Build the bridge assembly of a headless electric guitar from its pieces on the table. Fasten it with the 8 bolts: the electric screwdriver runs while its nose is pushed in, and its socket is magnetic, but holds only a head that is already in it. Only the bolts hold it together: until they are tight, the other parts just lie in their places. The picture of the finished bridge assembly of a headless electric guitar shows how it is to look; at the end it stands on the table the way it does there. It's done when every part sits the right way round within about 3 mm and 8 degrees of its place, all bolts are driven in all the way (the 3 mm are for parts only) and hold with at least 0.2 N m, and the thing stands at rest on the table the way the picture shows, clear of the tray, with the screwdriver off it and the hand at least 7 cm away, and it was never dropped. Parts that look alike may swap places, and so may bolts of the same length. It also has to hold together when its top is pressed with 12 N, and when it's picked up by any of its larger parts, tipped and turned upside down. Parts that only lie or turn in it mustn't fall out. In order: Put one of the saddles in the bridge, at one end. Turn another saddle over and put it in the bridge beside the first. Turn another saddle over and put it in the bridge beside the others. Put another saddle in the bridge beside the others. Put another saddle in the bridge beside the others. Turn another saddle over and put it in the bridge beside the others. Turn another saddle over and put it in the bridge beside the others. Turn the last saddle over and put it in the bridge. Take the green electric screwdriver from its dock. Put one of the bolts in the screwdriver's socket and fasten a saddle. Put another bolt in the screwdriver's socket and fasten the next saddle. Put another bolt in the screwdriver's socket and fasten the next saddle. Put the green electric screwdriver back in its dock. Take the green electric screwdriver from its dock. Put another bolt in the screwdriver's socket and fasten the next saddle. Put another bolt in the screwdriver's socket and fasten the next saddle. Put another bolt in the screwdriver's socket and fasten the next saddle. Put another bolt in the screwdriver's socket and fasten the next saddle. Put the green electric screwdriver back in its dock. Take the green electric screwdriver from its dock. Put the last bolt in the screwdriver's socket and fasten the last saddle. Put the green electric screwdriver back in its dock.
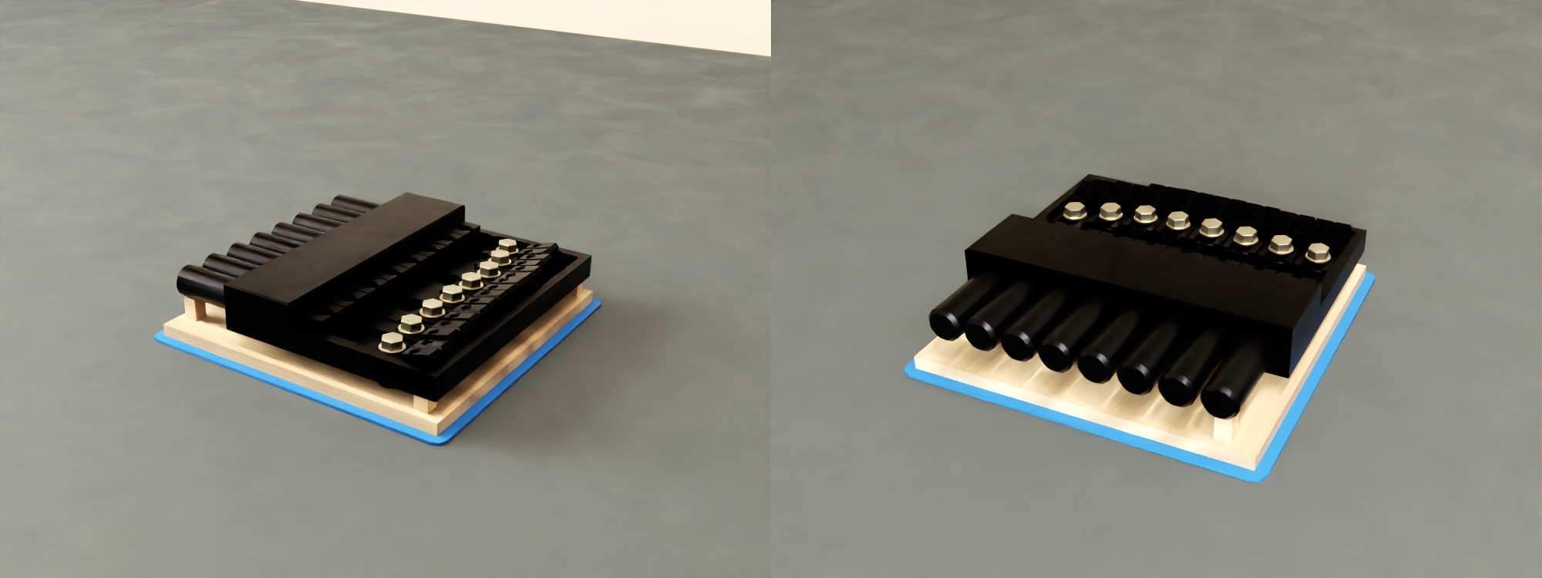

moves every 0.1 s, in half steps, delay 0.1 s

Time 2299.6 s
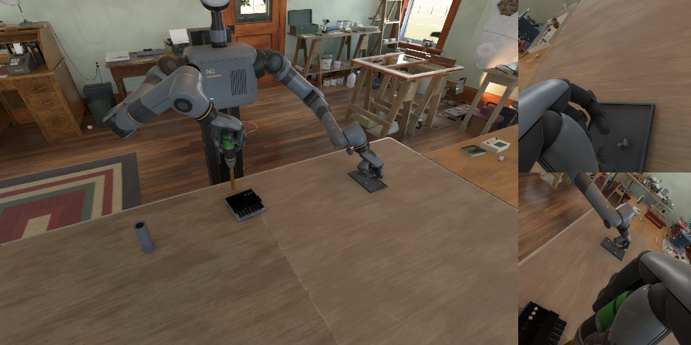C537 R473602420501600505592498540025t517519624i525559625m506562624r486543556e382591446 L615674467499600500410499543005t517469607i525439609m506456575r487460567e567620565

R402494454499520502500
R402494454501522503500
R402498454502522501500i500491497
R404500455500520500500i500491497
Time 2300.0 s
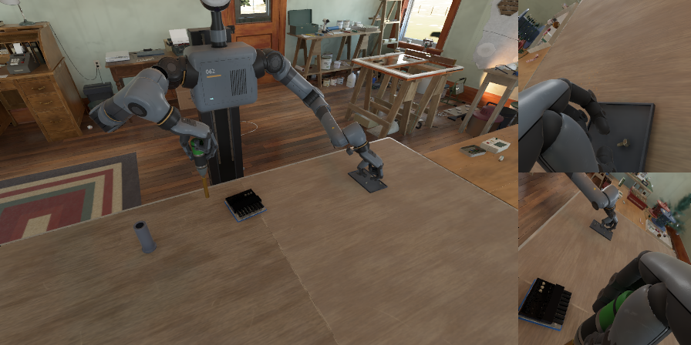C537 R452601410502600505597497524025t517519624i525559625m506562624r486543556e369590453 L615674467499600500410499543005t517469607i525439609m506456575r487460567e567620565

R403500457499522502500i500491497
R403500457499522502500i500491497e461480529
R404500455499520502500i500491497
R405498453499520502500i500491497
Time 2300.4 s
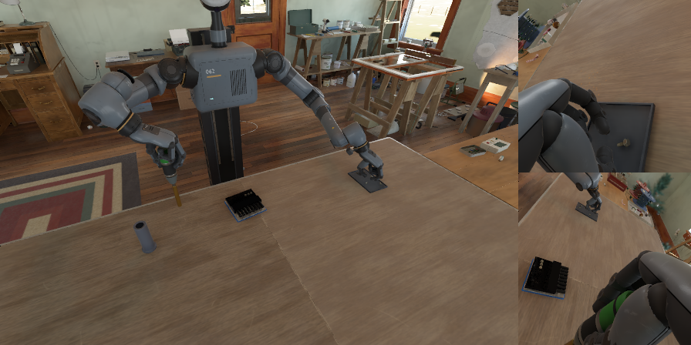C537 R431602400502600505600497508025t517519624i525559625m506562624r486543556e359587460 L615674467499600500410499543005t517469607i525439609m506456575r487460567e567620565

R406500452499522502500i500491497
R412506457502520501500i500491497
R428508466500516500500i500491497
R451506478499512502500i500491497
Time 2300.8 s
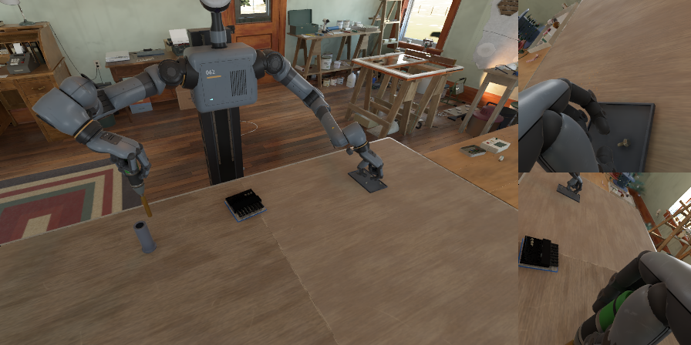C537 R411603390503600505600497493025t517519624i525559625m506562624r486543556e356584464 L615674467499600500410499543005t517469607i525439609m506456575r487460567e567620565

R476500489i500491497
Ri500491497
Ri500491497
Ri500491497
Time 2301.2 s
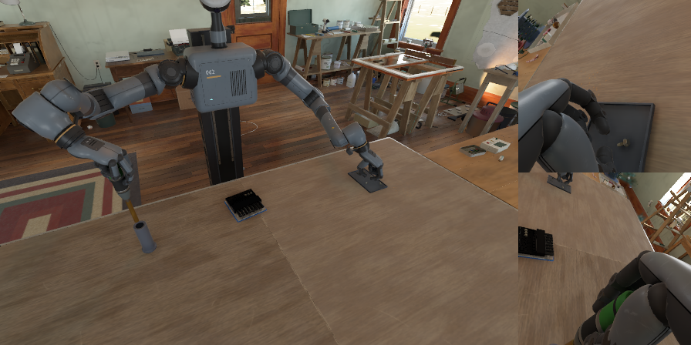C537 R405604387503600504599498488025t517519624i525559625m506562624r486543556e355584465 L615674467499600500410499543005t517469607i525439609m506456575r487460567e567620565

R501498503i500491497
Ri500491497
Ri500491497
Ri500491497
Ri500491497
Ri500491497
Ri500491497
Ri500491497
Ri500491497
Ri500491497
Ri500491497
Ri500491497
Ri500491497
Ri500491497
Ri500491497
Ri500491497
Ri500491497
Ri500491497
Ri500491497
Ri500491497
Ri500491497
Ri500491497
Ri500491497
Ri500491497
Ri500491497
Ri500491497
Ri500491497
Ri500491497
Ri500491497
Ri500491497
Ri500491497
Ri500491497
Ri500491497
Ri500491497
Ri500491497
Ri500491497
Ri500491497
Ri500491497
Ri500491497
Ri500491497
Ri500491497
Ri500491497
Ri500491497
Ri500491497
Ri500491497
Ri500491497
Ri500491497
Ri500491497
Ri500491497
Ri500491497
Ri500491497
Ri500491497
Ri500491497
Ri500491497
Ri500491497
Ri500491497
Ri500491497
Ri500491497
Ri500491497
Ri500491497
Ri500491497
Ri500491497
Ri500491497
R500506500i500491497
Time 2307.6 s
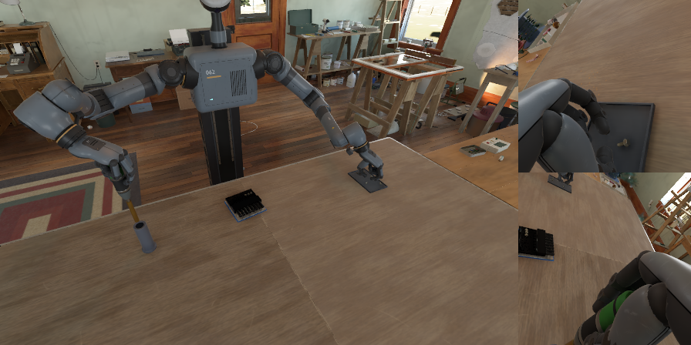C537 R405604387503600504599498488025t517519624i525559625m506562624r486543556e355584465 L615674467499600500410499543005t517469607i525439609m506456575r487460567e567620565

R500518500503500499500i500491497
R500528500i500491497
R500534500i500491497e497506507
R499546502i500491497
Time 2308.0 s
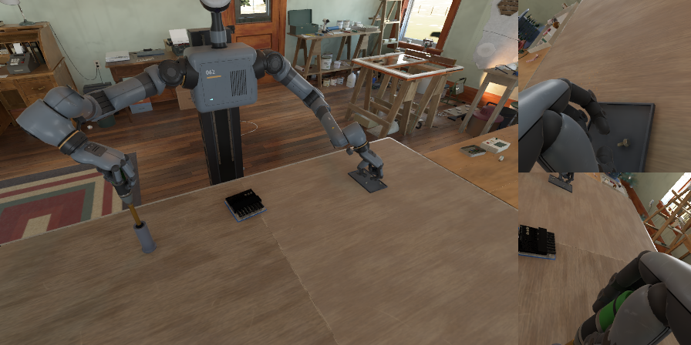C537 R405609387503600506599498488025t517519624i525559625m506562624r486543556e355586465 L615674467499600500410499543005t517469607i525439609m506456575r487460567e567620565

R498556504i500491497
R500566504i500491497
R500570500i500491497
R500562500i500491497
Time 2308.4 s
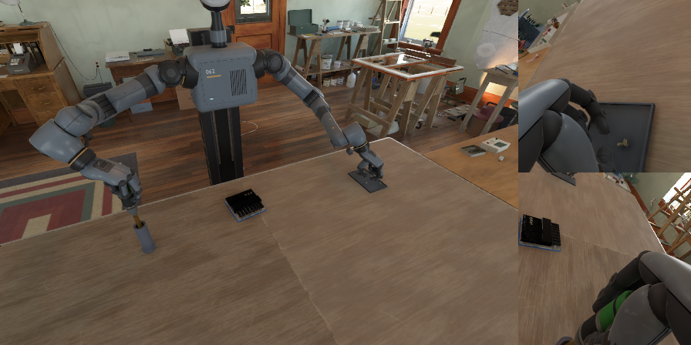C537 R405622387503600506599497488025t517519624i525558625m506562624r486543556e354589467 L615674467499600500410499543005t517469607i525439609m506456575r487460567e567620565

R499548502i500491497
R499526502i500491497
Ri500491497
Ri500491497
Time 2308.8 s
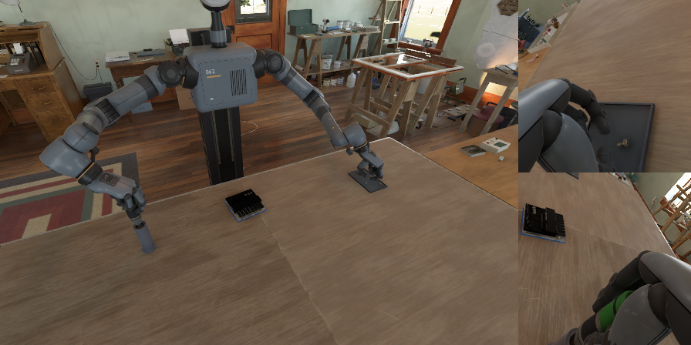C537 R404631387503600506599497488025t517519624i525558625m506562624r486543556e355594468 L615674467499600500410499543005t517469607i525439609m506456575r487460567e567620565

Ri500491497
Ri500491497
Ri500491497
Ri500491497
Ri500491497
Ri500491497
Ri500491497
R502500501i500491497
R499504502i500491497
R499506502i500491497
R499506502i500491497
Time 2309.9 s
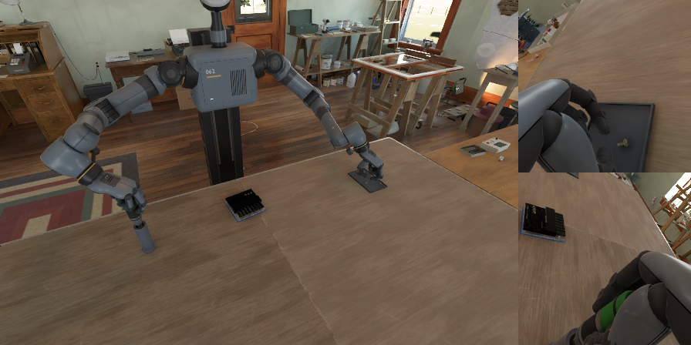C537 R405632387503600506599498488025t517519624i525558625m506562624r486543556e355594468 L615674467499600500410499543005t517469607i525439609m506456575r487460567e567620565

R500508500i500491497
R500508500i500491497
R502506501i500491497
R502506501i500491497
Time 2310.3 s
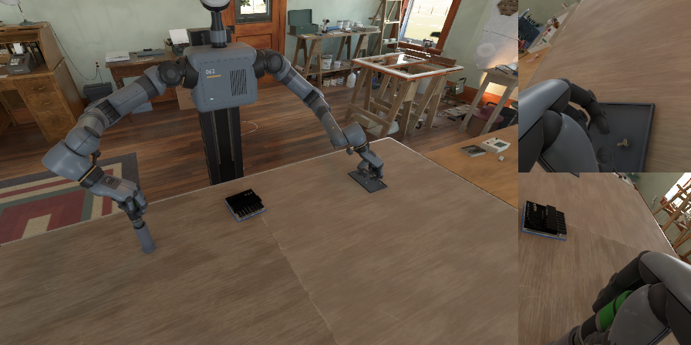C537 R404634387503600506599497488025t517519624i525558625m506562624r486543556e355595468 L615674467499600500410499543005t517469607i525439609m506456575r487460567e567620565

R500508500i500491497
R499508502i500491497
R499508502i500491497
R500508500i500491497
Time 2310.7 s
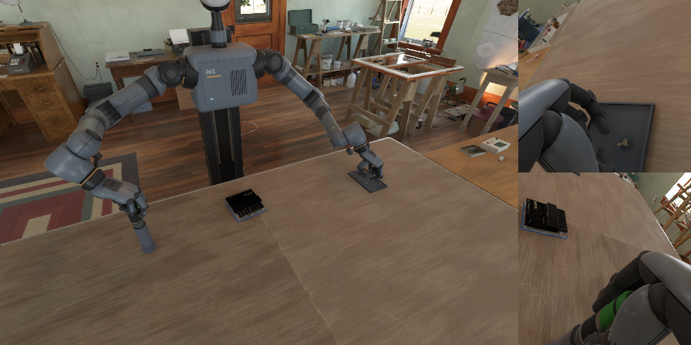C537 R405636387503600506599497488025t517519624i525558625m506562624r486543556e355596469 L615674467499600500410499543005t517469607i525439609m506456575r487460567e567620565

R500498500i500491497
Ri500491497
R500498500i500491497
Ri500491497
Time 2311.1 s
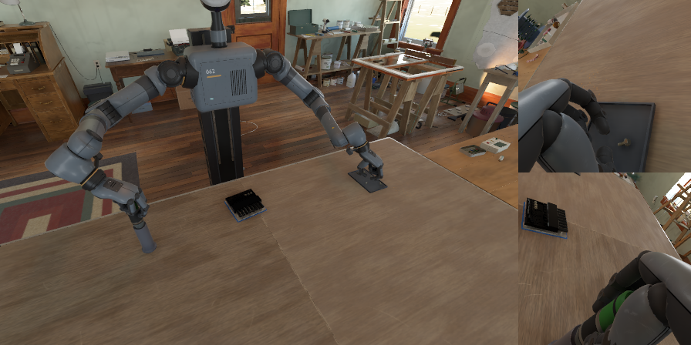C537 R405636387503600506599497488025t517519624i525558625m506562624r486543556e356596469 L615674467499600500410499543005t517469607i525439609m506456575r487460567e567620565

Ri500491497
Ri500491497
Ri500491497
Ri500491497
Ri500491497
Ri500491497
Ri500491497
R500500500t502523495i500493498m500485493
Rt501509499i500497499m500494498
Rt500499500i500501500m500501500
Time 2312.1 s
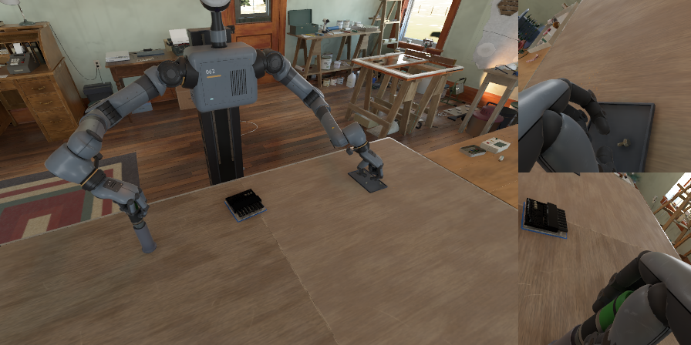C537 R405636387503600506599497488025t517519624i525559625m506562624r486543556e356596469 L615674467499600500410499543005t517469607i525439609m506456575r487460567e567620565

Rt500499500
Rt500499500i500502500m500502500
Rt500498500i500502500m500502500
Rt500496500i501506500m500506500r500500501
Rt500493500i501514500m500512500r500499505
Rt500491500i502518500m500515500
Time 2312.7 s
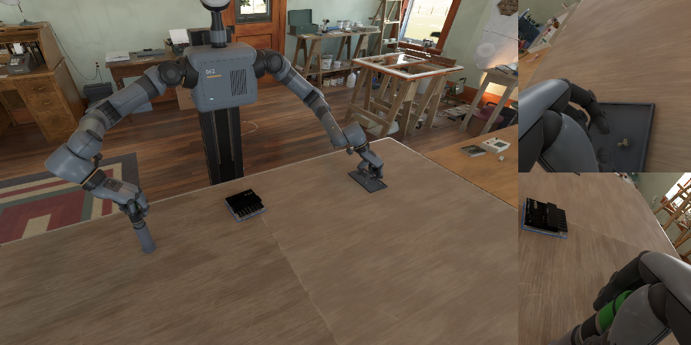C537 R405636387503600506599498488033t517515624i525562625m506566625r486543556e356596469 L615674467499600500410499543005t517469607i525439609m506456575r487460567e567620565

Rt500488500i502521500m500517500r500499505
Rt500490500i502517500m500514500r500499505
Rt500495500r500499505
Rt500500499r500499504
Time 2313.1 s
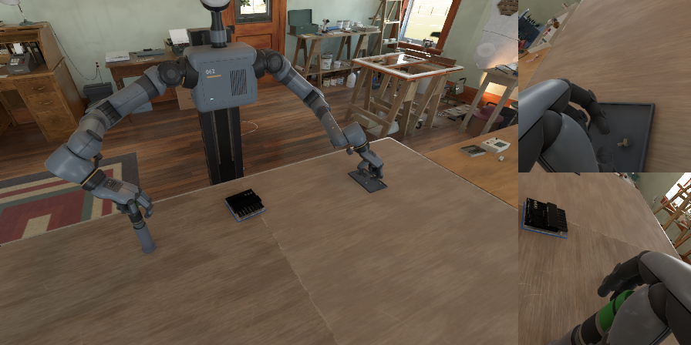C537 R405636387503600506599498488066t517503624i527586625m506586625r487541562e356596469 L615674467499600500410499543005t517469607i525439609m506456575r487460567e567620565

Rt500502500
Rt500502500
hold
R499498502
R500488500
R498476499
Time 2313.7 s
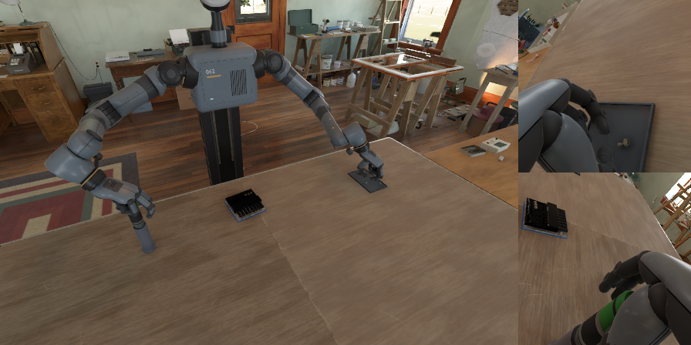C537 R405636387503600506599498488070t517503624i527590625m506589625r487540566e355596469 L615674467499600500410499543005t517469607i525439609m506456575r487460567e567620565

R499450497
R499426497
R497412497
R496410498
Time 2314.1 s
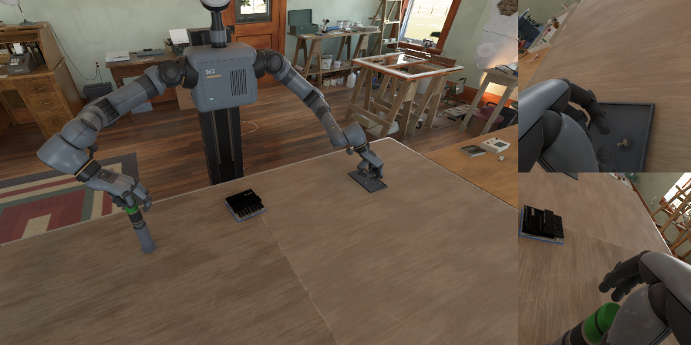C537 R404626387503600505599498488070t517503624i527590625m506589625r487540566e355592467 L615674467499600500410499543005t517469607i525439609m506456575r487460567e567620565

R495416496
R495428496
R497456497
R498484499
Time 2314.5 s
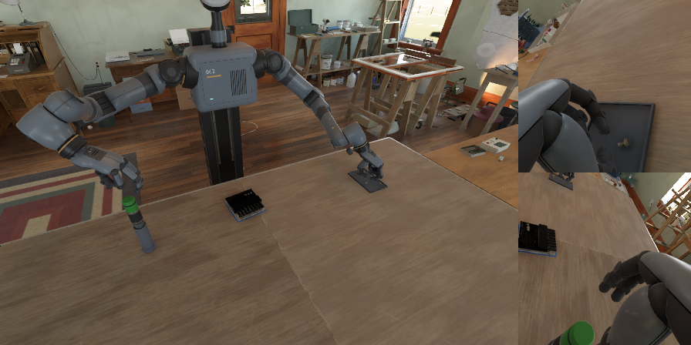C537 R404608386503600505599498488070t517503624i527590625m506589625r487540566e356586465 L615674467499600500410499543005t517469607i525439609m506456575r487460567e567620565

hold
hold
hold
R500500500
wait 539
R500502500
R502520501497500501500
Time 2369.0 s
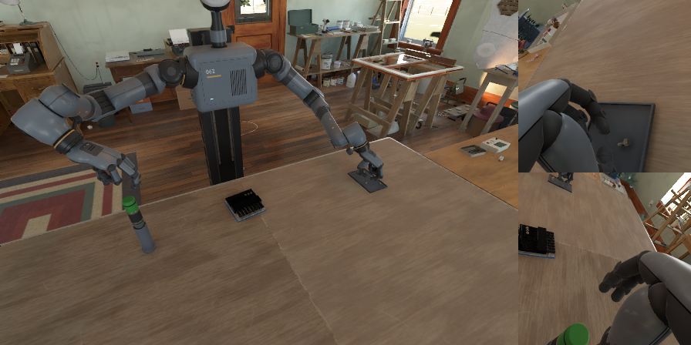C537 R403606386503600506599498488070t517503624i527590625m506590625r487540566e356585464 L615674467499600500410499543005t517469607i525439609m506456575r487460567e567620565

R505542502495500502500
R507558503494500504500e490514517
R507562505494500504500
R505562504494500504500
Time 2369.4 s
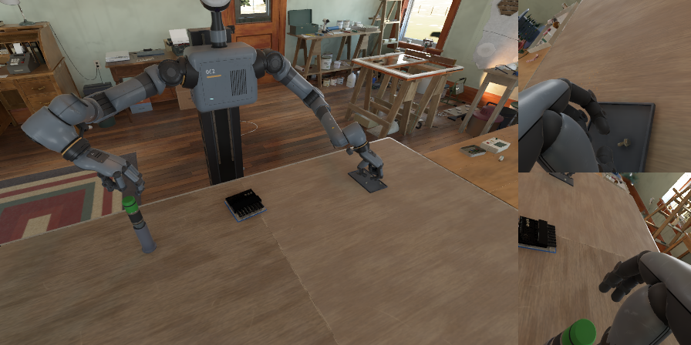C537 R404614386502600503599499488070t517503624i527590625m506590625r487540566e355588466 L615674467499600500410499543005t517469607i525439609m506456575r487460567e567620565

R504562500
R503560499
R503560499
R500548500
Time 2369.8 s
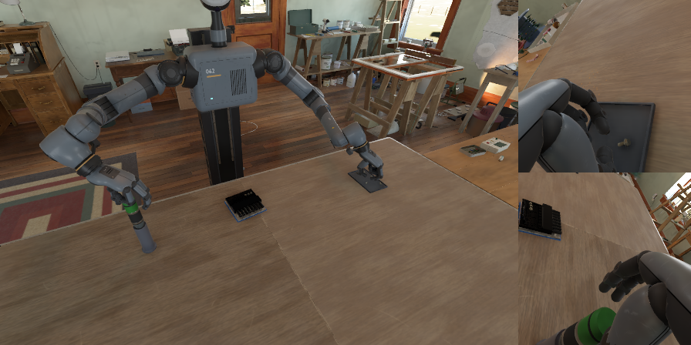C537 R405627386500600500599500488070t517503624i527590625m506590625r487540566e354593469 L615674467499600500410499543005t517469607i525439609m506456575r487460567e567620565

R500534500
R500520500500500500500
R500512500
R500506500
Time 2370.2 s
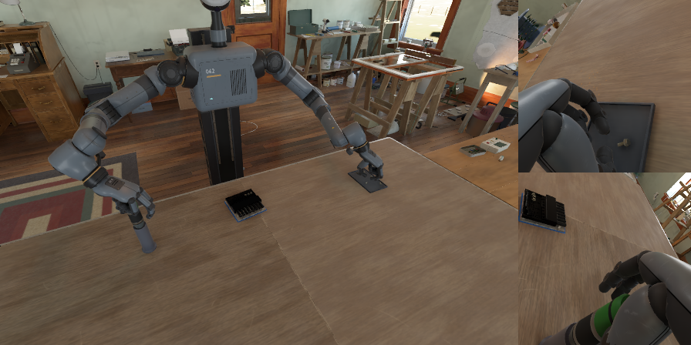C537 R405636386500600500599500488070t517503624i527590625m506590625r487540566e355596469 L615674467499600500410499543005t517469607i525439609m506456575r487460567e567620565

hold
hold
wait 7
Rt500504500i500498500m500495500
hold
